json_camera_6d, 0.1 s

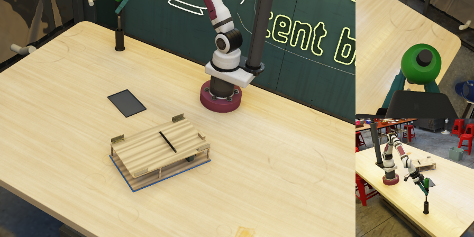R -259 -481 2176, -58 60 54, 2 -66 75, 30. Camera 1301, 5 -75 -66
{"arm": {"position": [-0.259, -0.481, 2.176], "rotation": [-0.811, -0.449, -0.374, 0.019, -0.660, 0.751], "gripper": 0.030}}

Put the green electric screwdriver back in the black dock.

{"arm": {"position": [-0.260, -0.461, 2.193], "rotation": [-0.811, -0.449, -0.374, 0.019, -0.660, 0.751], "gripper": 0.000}}
